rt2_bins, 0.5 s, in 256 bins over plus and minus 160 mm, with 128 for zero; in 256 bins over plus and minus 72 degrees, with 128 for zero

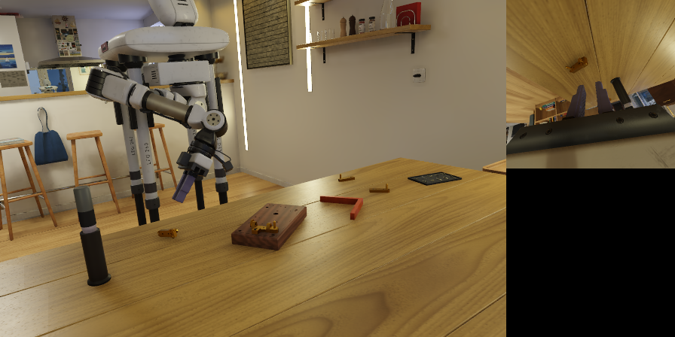R 660 -221 109, 10 -61 -79, 99 -2 14, 20. Base. Camera 1555 -511 399, -84 49 -24, 52 85 -7

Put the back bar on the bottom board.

0 96 105 104 100 125 173 210 128 128 128
